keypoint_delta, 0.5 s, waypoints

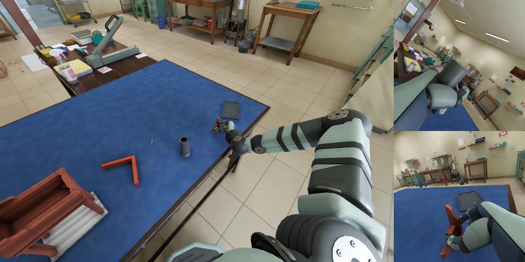R 102 554 529, -67 50 54, 63 0 78, 12, tips 13 22 104, 13 56 105, 5 38 53, -8 36 46. L -488 144 299, 85 -5 53, 53 3 -85, 0, tips 30 -53 87, 17 -31 59, 5 -30 58, -8 -27 53. Base. Head -23 48. Camera 1357, 0 74 67, 100 0 0

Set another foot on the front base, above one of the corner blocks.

R449406506527543482504536467t501514496i502485495m500500500r500500500 L500499500500501499500501499t498498499i501493488m500491490r499490491 B500500500 E501500
